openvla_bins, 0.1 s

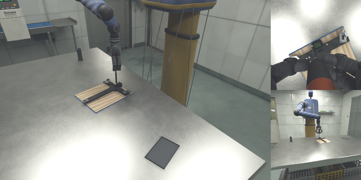R -129 -140 1202, 0 89 46, 23 45 -86, 20, tips 0 -22 158, 15 18 160, -15 21 160. Base. Camera 669, 0 -84 -54

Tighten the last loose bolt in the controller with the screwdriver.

130 127 129 128 128 128 8 128 128 128 128 128 128 128 128 128 128 128 128
